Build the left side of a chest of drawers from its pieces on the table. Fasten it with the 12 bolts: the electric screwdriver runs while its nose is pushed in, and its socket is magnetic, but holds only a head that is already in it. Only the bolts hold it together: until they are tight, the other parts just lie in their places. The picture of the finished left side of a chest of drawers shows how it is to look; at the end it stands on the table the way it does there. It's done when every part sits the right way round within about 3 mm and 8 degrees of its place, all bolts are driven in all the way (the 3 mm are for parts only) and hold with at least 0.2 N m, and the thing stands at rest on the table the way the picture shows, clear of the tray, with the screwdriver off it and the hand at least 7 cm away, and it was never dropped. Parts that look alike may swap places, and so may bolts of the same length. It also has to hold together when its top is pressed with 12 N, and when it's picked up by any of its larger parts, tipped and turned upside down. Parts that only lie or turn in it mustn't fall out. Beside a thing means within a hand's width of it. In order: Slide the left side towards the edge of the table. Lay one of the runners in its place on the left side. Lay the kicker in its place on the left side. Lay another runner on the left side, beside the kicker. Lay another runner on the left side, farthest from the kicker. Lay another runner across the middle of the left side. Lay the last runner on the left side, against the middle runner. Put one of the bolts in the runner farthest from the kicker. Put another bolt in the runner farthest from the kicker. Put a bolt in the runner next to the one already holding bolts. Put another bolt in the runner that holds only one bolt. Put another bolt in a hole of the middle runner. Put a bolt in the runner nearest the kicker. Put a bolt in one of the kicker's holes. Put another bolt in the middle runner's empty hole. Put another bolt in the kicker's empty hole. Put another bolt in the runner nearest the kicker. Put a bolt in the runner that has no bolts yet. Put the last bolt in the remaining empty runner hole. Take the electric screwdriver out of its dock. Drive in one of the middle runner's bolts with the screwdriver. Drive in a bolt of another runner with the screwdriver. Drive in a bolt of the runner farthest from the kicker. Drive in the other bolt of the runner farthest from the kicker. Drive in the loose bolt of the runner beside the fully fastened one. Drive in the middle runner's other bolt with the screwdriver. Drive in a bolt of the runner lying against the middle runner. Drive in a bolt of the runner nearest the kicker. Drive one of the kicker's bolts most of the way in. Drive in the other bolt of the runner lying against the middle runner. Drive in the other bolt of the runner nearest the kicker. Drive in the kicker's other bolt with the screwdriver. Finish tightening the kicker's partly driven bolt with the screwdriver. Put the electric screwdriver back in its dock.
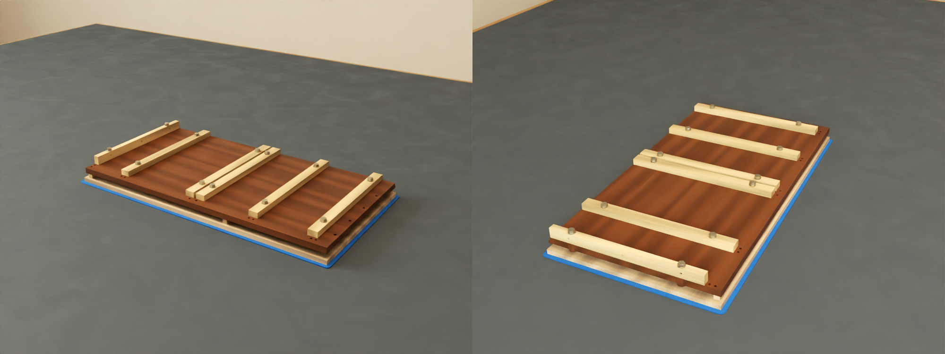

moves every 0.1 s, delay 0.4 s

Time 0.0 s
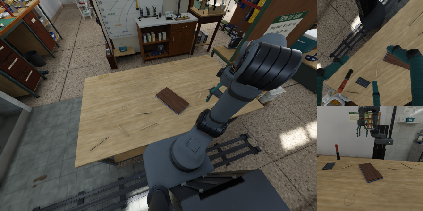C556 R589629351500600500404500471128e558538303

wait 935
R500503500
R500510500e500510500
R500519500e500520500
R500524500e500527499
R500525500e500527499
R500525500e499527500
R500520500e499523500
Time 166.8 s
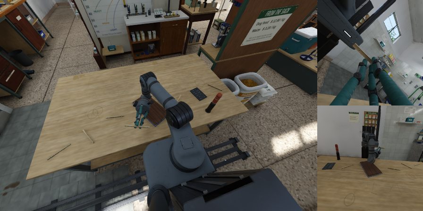C556 R466650316491477403501403523018e482611373

R500511522529502477500
R500513525530504475500
R500513527530508473500
R501514529529511473500
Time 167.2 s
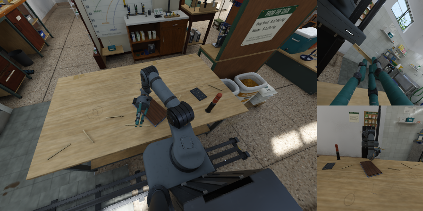C556 R466653322491511401477403491018e486596373

R501515530528514474500
R500515531527517475500
R500515533526521476500
R500516534525523478500
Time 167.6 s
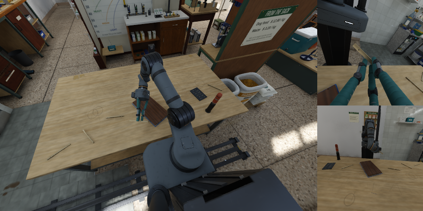C556 R466659334492555417440431460018e491574366

R500517536524526479500
R500517537522529481500
R501518538521532483500
R502518538519533486500
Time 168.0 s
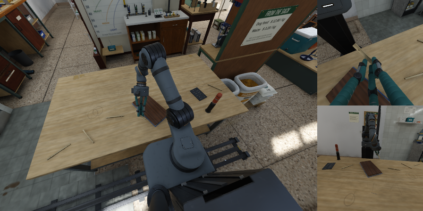C556 R466666348494584445410472466018e493562357

R502517538518535488500
R501517538516536490500
R501519540515537492500
R500521540513536494500
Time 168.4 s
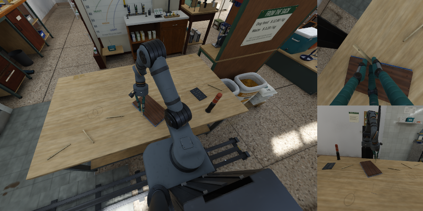C556 R467673363496595471400497503018e491558353

R501522538510533496500
R501522532507526498500
R501520522504514499500
R501515512
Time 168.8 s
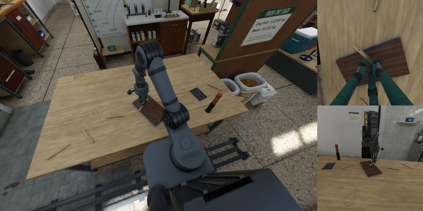C556 R467682381499600494419502559018e488561355

R501509504
R501503501501500500500
hold
hold
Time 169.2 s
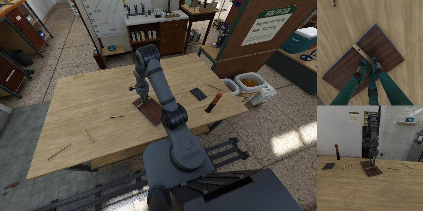C556 R467689389499600499431501573018e486567360

hold
hold
hold
hold
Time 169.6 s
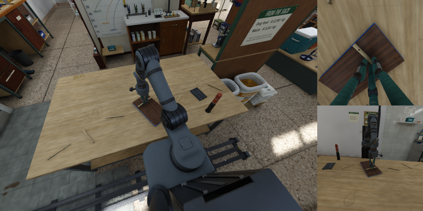C556 R467689390499600500431500573018e486568360

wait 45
R500502500
R500505500500501500500
R499507500
R499507500
R499504500
hold
hold
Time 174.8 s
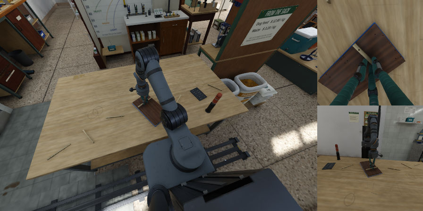C556 R467692390500600499432500573018e485569361

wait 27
R500501500
hold
hold
hold
hold
